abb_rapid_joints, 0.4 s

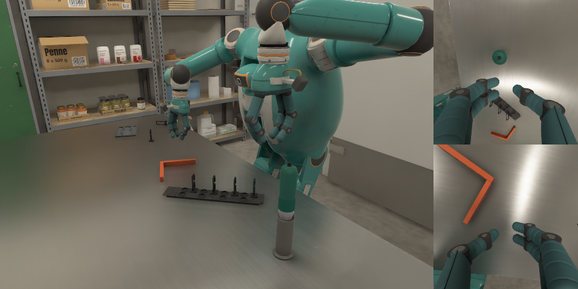R joints 54 52 -49 126 62 -102 151, 366 -173 854, 9 -4 -100, 24 -97 6, 22, tips 0 -20 145, 12 19 147, -12 19 147. L joints 69 93 -47 100 -79 97 26, 425 433 1041, 0 0 -100, 100 0 0, 22, tips 0 20 145, 12 -19 147, -12 -18 146. Torso joints 474. Base. Camera 835 908 1259, -48 -80 -36, -86 52 -2
T_ROB_R: MoveAbsJ [53.9,52.2,-49.4,126.2,62.3,-101.5,150.6], vmax, fine, tool0;
T_ROB_R: g_MoveTo 22.2;
T_ROB_R: Set_thumb [0.0,-20.2,145.5];
T_ROB_R: Set_index [11.5,19.2,147.0];
T_ROB_R: Set_middle [-11.5,19.1,146.6];
T_ROB_L: MoveAbsJ [69.2,93.2,-46.9,99.6,-79.5,96.5,26.2], vmax, fine, tool0;
T_ROB_L: g_MoveTo 21.8;
T_ROB_L: Set_thumb [0.0,20.3,145.0];
T_ROB_L: Set_index [11.5,-18.8,146.6];
T_ROB_L: Set_middle [-11.5,-18.4,146.2];
Set_torso [473.8];
Set_base [0.0,0.0,0.0];

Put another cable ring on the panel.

T_ROB_R: MoveAbsJ [46.1,67.5,-43.1,126.8,65.9,-93.0,137.3], vmax, fine, tool0;
T_ROB_R: g_MoveTo 22.0;
T_ROB_R: Set_thumb [0.0,-20.3,145.4];
T_ROB_R: Set_index [11.5,19.3,147.0];
T_ROB_R: Set_middle [-11.5,19.2,146.6];
T_ROB_L: MoveAbsJ [69.2,93.1,-46.9,99.6,-79.5,96.6,26.2], vmax, fine, tool0;
T_ROB_L: g_MoveTo 22.0;
T_ROB_L: Set_thumb [0.0,19.5,145.0];
T_ROB_L: Set_index [11.5,-18.6,146.5];
T_ROB_L: Set_middle [-11.5,-18.5,146.2];
